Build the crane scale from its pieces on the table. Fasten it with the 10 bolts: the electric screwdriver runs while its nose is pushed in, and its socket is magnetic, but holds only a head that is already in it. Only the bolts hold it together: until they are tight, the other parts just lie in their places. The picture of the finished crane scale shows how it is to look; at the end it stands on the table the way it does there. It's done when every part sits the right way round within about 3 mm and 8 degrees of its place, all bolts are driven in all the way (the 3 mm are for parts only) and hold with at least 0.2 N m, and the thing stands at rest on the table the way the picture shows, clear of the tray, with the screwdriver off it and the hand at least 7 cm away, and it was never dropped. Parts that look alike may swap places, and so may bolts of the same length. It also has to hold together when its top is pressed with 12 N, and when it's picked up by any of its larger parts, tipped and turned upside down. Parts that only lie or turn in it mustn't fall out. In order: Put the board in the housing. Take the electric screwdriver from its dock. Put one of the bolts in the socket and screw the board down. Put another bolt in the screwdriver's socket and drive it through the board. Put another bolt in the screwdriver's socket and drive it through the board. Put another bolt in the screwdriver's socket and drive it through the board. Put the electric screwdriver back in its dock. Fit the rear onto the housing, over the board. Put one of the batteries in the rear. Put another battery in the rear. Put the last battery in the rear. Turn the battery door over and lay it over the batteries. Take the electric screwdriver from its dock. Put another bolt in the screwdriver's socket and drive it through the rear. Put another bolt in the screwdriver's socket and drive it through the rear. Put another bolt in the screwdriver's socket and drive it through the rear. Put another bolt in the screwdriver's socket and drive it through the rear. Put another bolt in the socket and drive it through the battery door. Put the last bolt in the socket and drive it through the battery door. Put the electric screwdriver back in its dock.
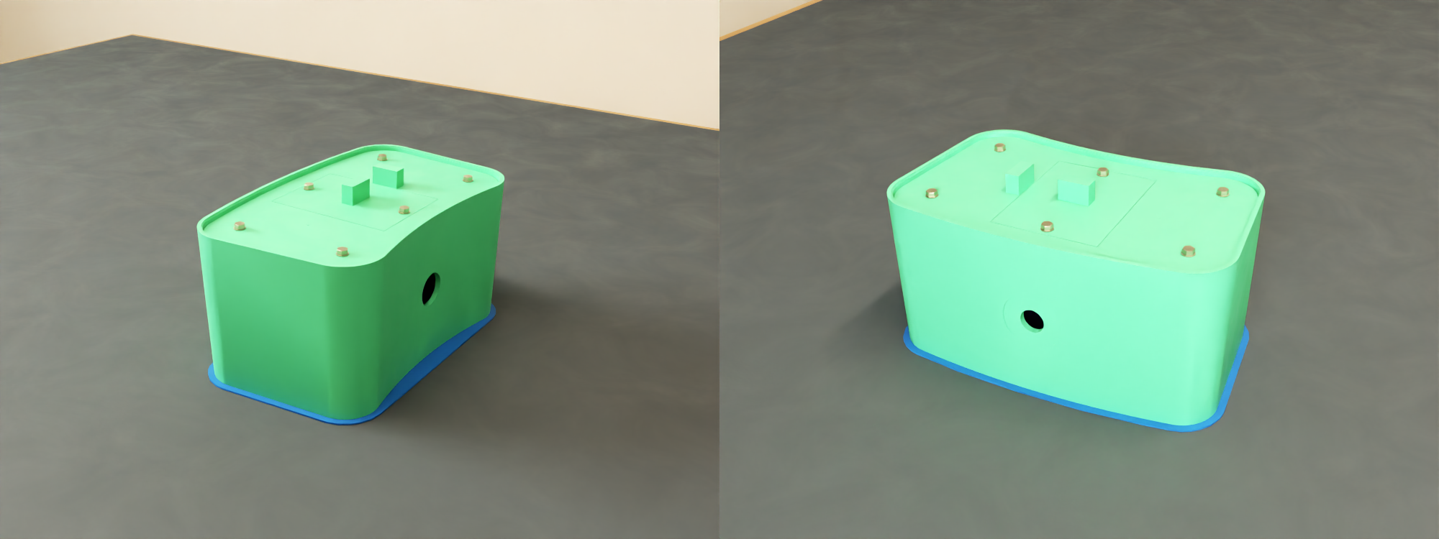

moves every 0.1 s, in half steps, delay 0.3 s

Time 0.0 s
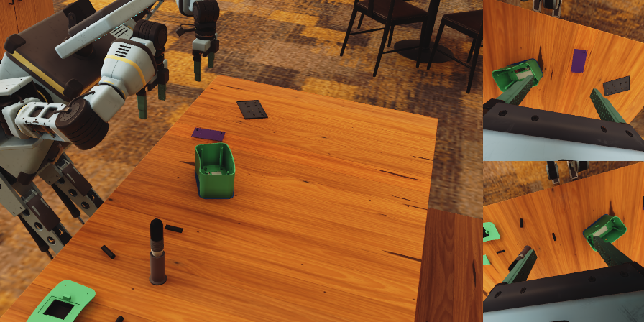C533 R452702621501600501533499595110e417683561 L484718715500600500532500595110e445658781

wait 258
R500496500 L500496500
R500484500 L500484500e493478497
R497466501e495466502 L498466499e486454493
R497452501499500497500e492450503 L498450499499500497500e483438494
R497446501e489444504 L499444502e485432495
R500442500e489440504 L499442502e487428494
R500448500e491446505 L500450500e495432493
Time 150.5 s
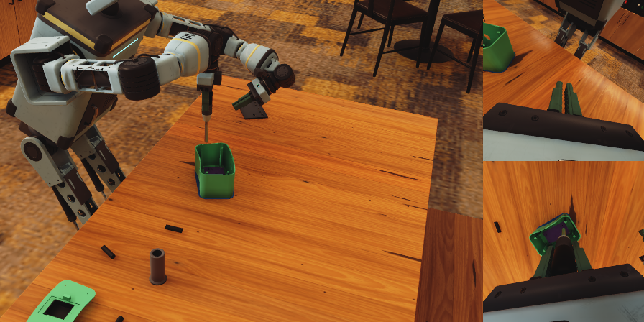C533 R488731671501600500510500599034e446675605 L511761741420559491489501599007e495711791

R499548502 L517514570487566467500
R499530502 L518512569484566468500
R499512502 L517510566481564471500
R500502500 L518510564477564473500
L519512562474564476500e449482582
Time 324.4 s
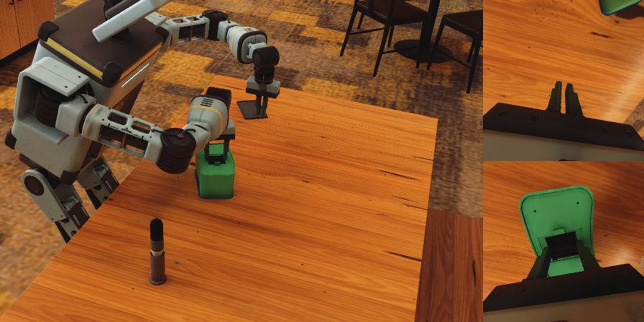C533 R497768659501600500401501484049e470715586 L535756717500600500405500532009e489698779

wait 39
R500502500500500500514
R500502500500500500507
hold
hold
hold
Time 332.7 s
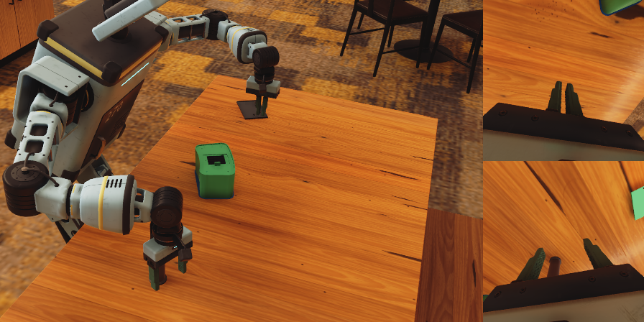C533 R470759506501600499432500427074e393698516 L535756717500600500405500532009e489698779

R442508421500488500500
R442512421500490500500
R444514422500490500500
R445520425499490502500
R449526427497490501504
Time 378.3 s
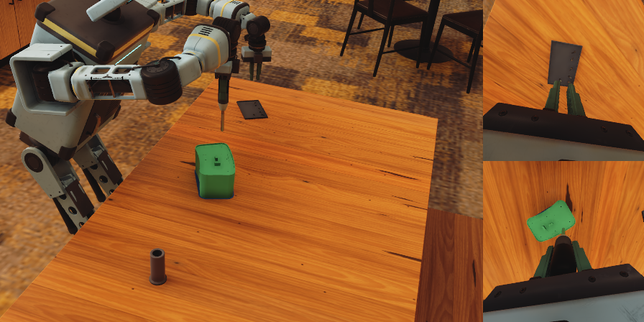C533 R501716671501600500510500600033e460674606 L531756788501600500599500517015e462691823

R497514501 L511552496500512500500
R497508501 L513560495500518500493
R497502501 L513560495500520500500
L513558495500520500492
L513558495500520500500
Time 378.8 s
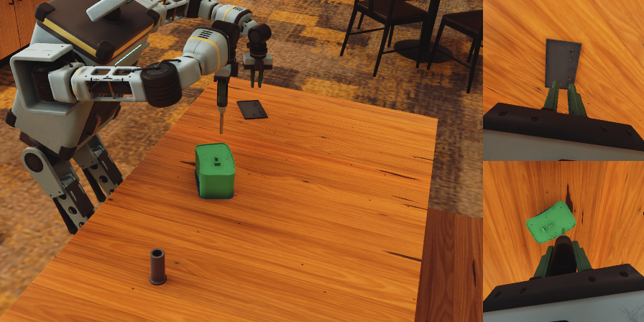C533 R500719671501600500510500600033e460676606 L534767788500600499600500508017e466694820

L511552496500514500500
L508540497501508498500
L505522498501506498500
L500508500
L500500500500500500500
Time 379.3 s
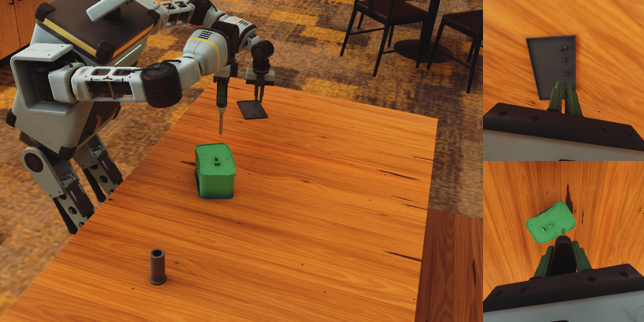C533 R500719671501600500510500600033e460676605 L537781786500600500600500494007e471698816

L500500500
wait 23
L500502500
L501512503500498500500
L500524504500496500500
L500528504
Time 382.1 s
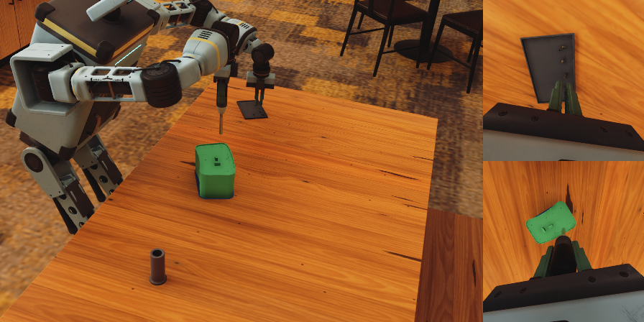C533 R500719671501600500510500600033e460676606 L537782786500600500600500493007e472699816

L500526504500498500500
L502520501
L500516500
hold
L500502500
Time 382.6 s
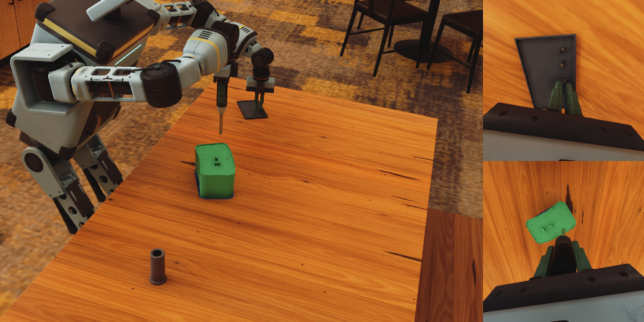C533 R500719671501600500510500600033e460676606 L537788787500600500600500495007e473701815

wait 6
L500502500500500500493
hold
hold
hold
hold
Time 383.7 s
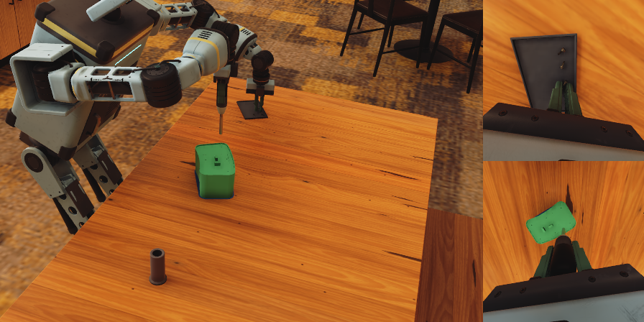C533 R500719671501600500510499600033e460676606 L537790787500600500600500495002e473702814

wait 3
L500492500500496500500
L500474500500492500500
L498450499503478499500
L497428496504458500500e490472511
L494418488510444503500
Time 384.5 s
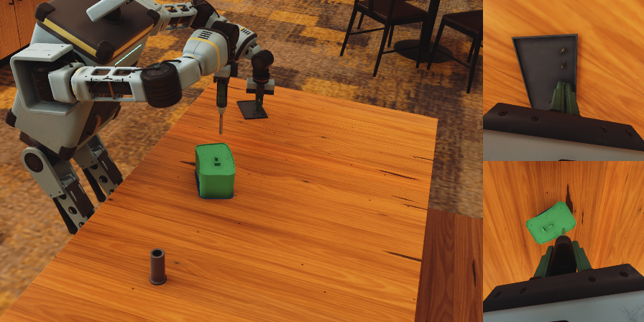C533 R500719671501600500510500600033e460676606 L537788787500600500600500498002e473701815

L488420474519436507500
L481434462523432511500
L479446452524430514500
L476462444524432518500
L472478438522434524500e555502446
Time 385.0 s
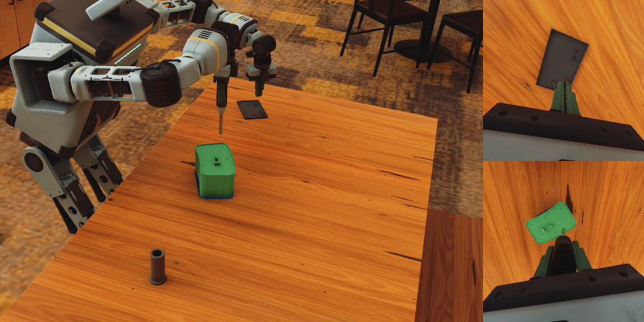C533 R500719671501600500510500600033e460676606 L535768782494599511588500548002e474696815

L471488435519432525500
L470492432516432526500
L469496432512432530500
L471496431508432530500
L471496431503434530500
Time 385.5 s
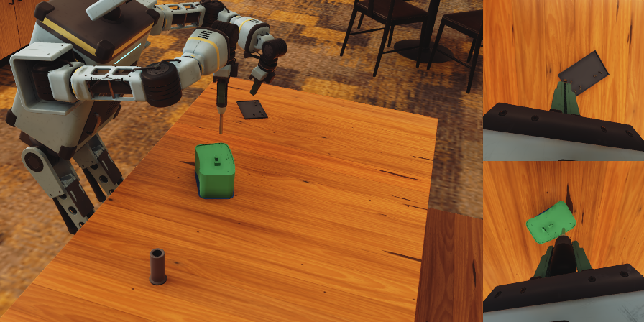C533 R500719671501600500510500600033e460676606 L527761765463592517542500591002e487697802

L472496429500434531500e512514479
L476496426498434532500
L477494424494432530500
L477494423489432528500
L479494419484432528500
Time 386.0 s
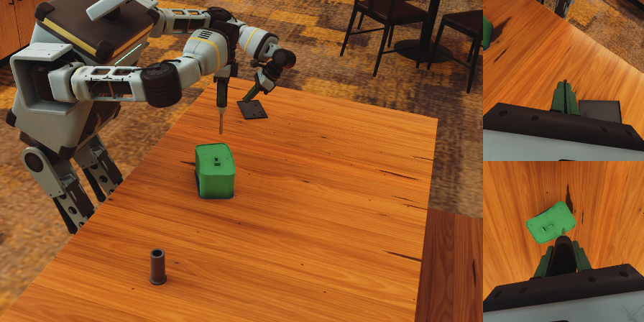C533 R500719671501600500510500600033e460676605 L520760746436576487480500598002e492702794

L481492415481434526500e473516533
L481492411478434523500
L482492409475434519500
L485492411474438516500
L488494423479448512500
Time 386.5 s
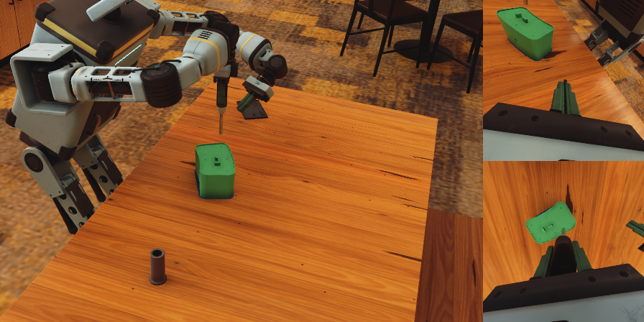C533 R500719671501600500510499600033e460676605 L515758723443553438426500568002e486708800

L490498442484462506500
L493498463490478502500
L496500485496490500500
hold
hold
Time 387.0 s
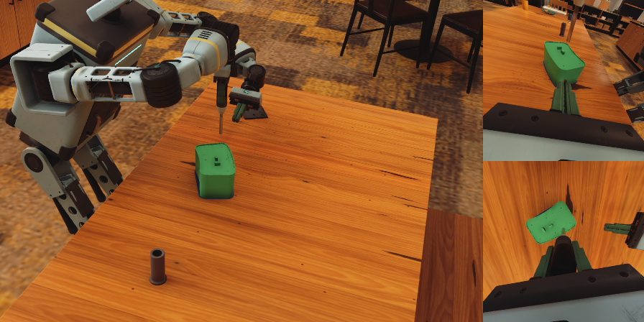C533 R500719671501600500510499600033e460676605 L512757705469536412406499533002e479712806

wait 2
L499500497
L494500484497500501500
L489498468495500502500
L481500447490500502500e504536478
L476500431488500503500e502556468
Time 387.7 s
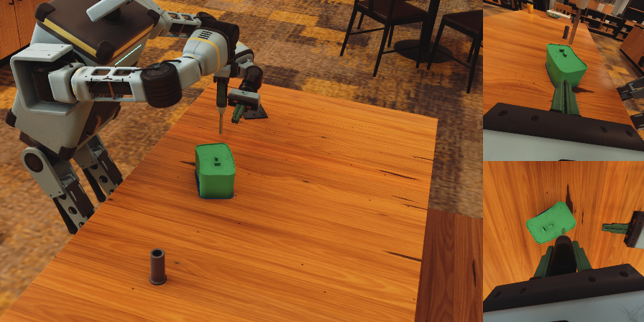C533 R500719671501600500510500600033e460676605 L511757703471535411405500531002e479712806

L470502419484500506500
L472500415484500506500e505560453
L473500418485500504500
L475500428487500505500e499550455
L480500444489500504500
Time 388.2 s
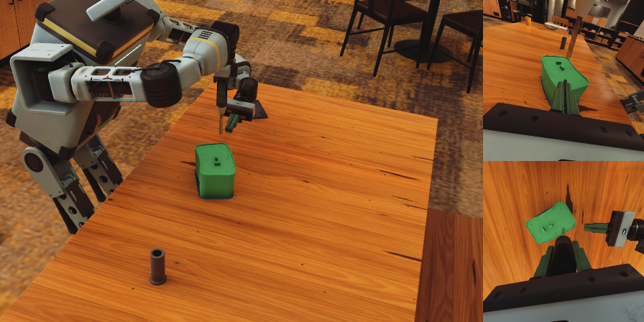C533 R500719671501600500510500600033e460676606 L505757684469523408405500532002e480726797

L487500463
L493500481497498501500
hold
L498500499
hold
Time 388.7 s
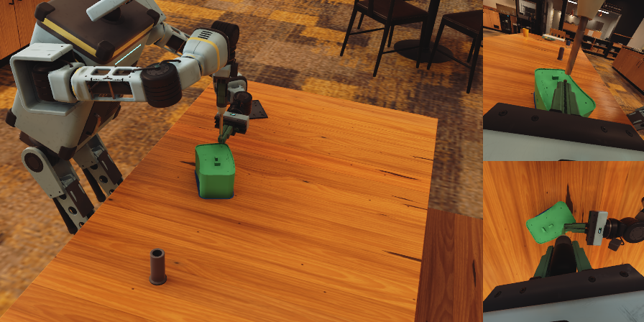C533 R500719671501600500510500600033e460676606 L500757671469514406405500532002e481734788

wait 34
L500498500500500500509
L499490502
L499482502
L500482500
L500486500500502500509
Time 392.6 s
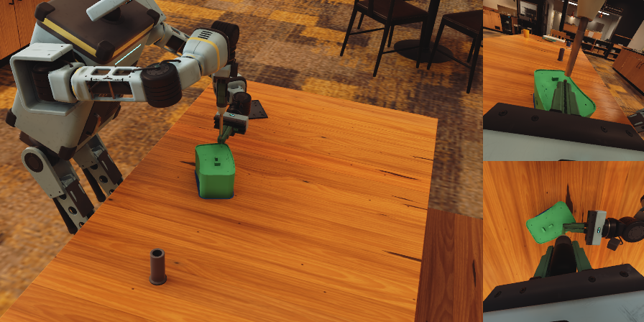C533 R500719671501600500510500600033e460676605 L500756671469514406405500531002e481734789

L500490500
L500488500
L500488500
L500488500
L500490500496500500500
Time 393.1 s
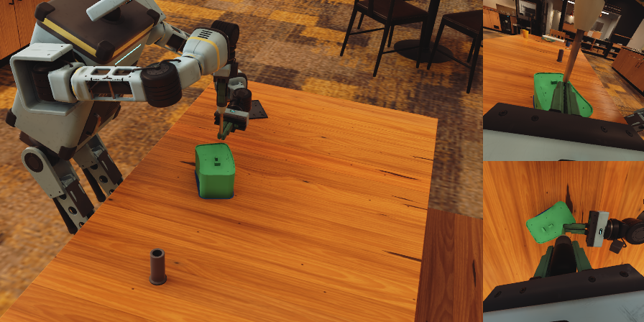C533 R500718671501600501510499600033e460676606 L500753671468515406405500532003e481732789

L500490500493500501500
L499492497491500505500
L499494497489498504500
L498496499488498503500e483528494
L498496499489500504500
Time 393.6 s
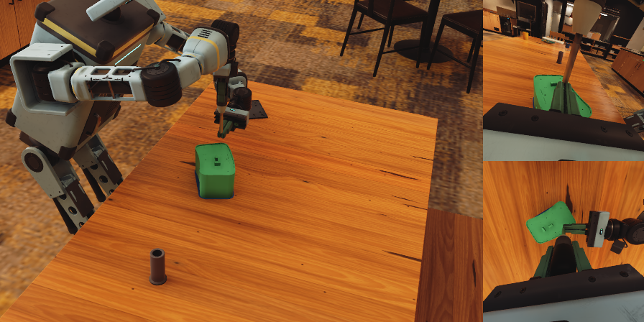C533 R500718671501600501510499600033e460675605 L500752671468512406405500532003e481733789

L498502499494500504509e486524491
L500506500497500501500
L500506500
hold
hold
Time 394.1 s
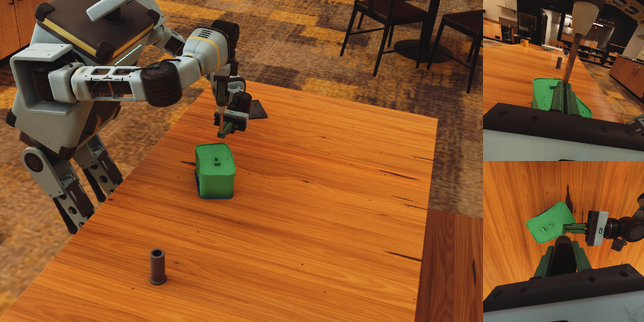C533 R500718671500600500510500600033e460676606 L500752671468505405405500532003e477739788

hold
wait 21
L500500500500500500514
L500500500500500500507
hold
hold
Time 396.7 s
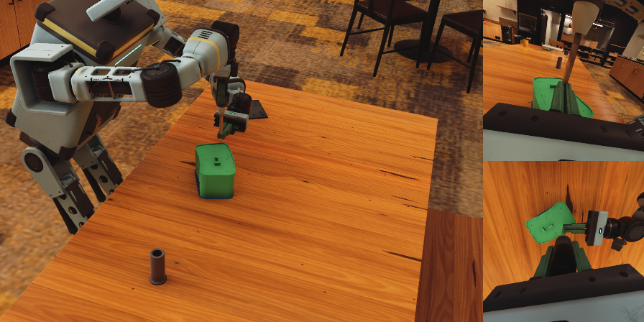C533 R500719671500600501510499600033e460676606 L500753671468505405405500532010e477739788

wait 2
L501500507
L507502523
L516502545e482500523
L524502569503500499500e475498534
R501498494 L527506586508500497500
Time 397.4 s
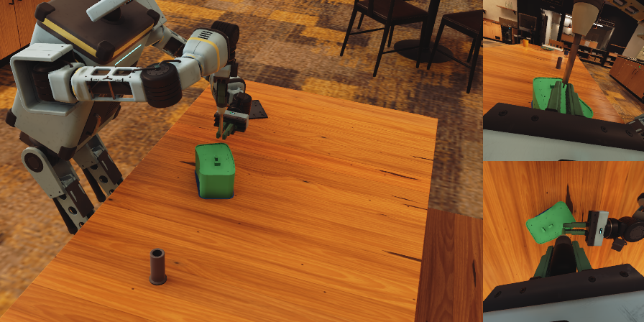C533 R500719671501600501510499600033e460676605 L500753672468505405405500532010e477738789

R506498474 L529510592517500493500
R513498451 L528512594526500492500
R519498425 L528514594531500491500
R522498408 L527518595534500490500
R523498402 L526518597537500487500
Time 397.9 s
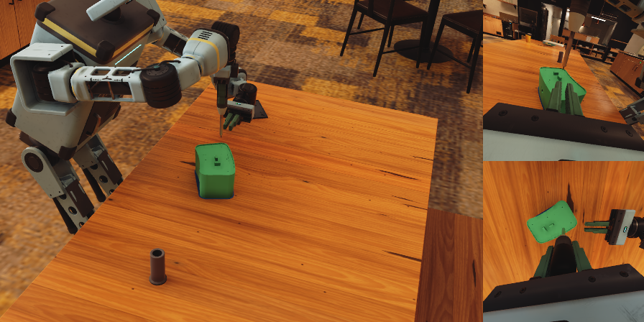C533 R501719667501600500510500600033e459676602 L507755693469515406405500531009e472731801

R519510414 L526518597537498487500
R513538440 L528520598540498486500
R506558470 L527522600542500487500
R503554490 L527520602542500487500
R501536498 L527518602544500488500
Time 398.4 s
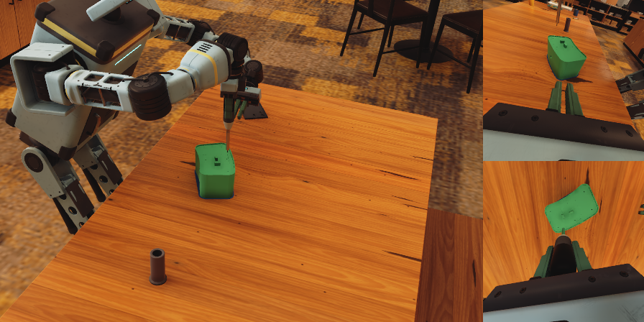C533 R507721644501600501510499600033e453680588 L514759719474548416405500530009e470715813

R500516500 L528516602545500486500
R500502500 L527518604545498486500
L525518605544498488500
L526516603542500487500
L528514602540500486500
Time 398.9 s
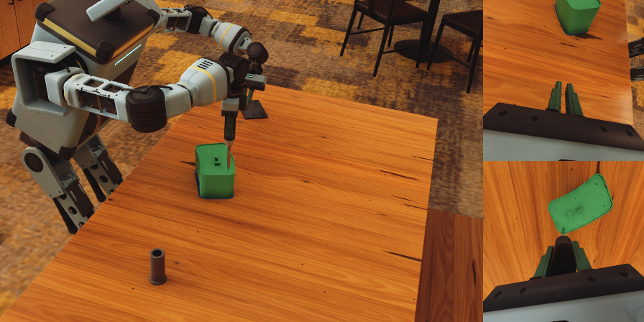C533 R507731641501600500510500600033e452684587 L522764747482580442405500530009e466705818

L527514604539498488500
L527514604538498490500
L527514600534500490500
L526516597531500491500
L522526588526500492500e499494502
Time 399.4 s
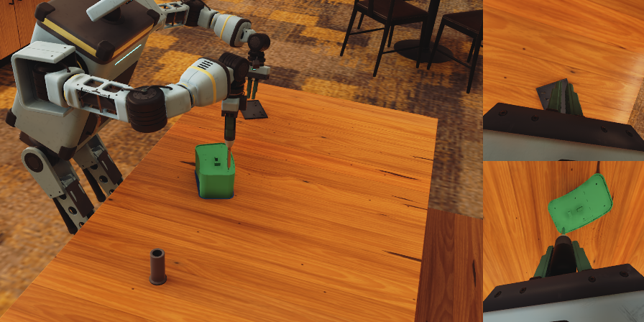C533 R507731641501600500510500600033e452684587 L529769776493597476404500528009e464701821

L517542570518500495500
L512550548511500496500
L506548525
L502534510
L502516501
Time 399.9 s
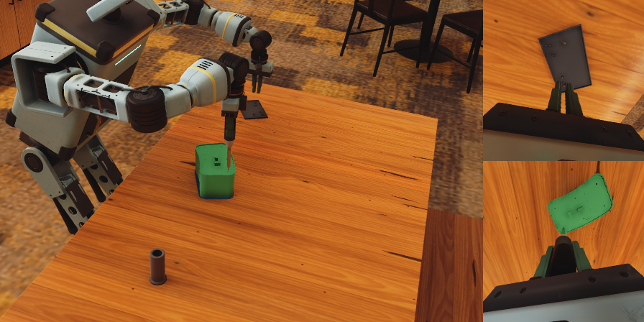C533 R507731642501600500510500600033e452685587 L535776799499600499404499528009e464701821

hold
hold
hold
hold
hold
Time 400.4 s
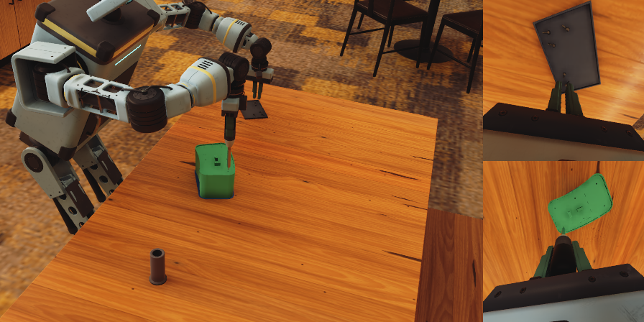C533 R507731642501600500510500600033e452685587 L536782801500600500404500528009e465703820

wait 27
R500500500
R499504502
R497506501
R497506501
R500504500 L499502497500498500500
R500504500 L496512489
R499502502 L494522484500498500500
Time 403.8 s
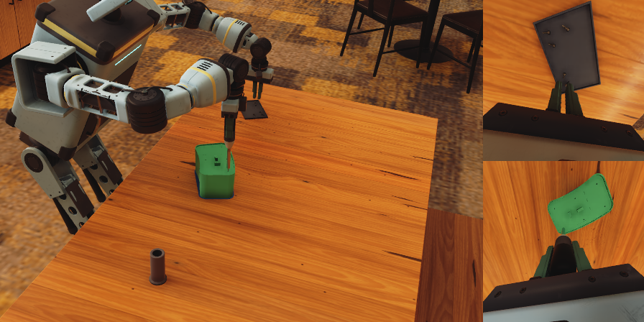C533 R507733642501600500510500600033e452685587 L536782801500600500404500528009e465703820

R499504502 L496526485498496499500
R500506500 L497526488
R500504500 L499524493
L499518497
L500508500
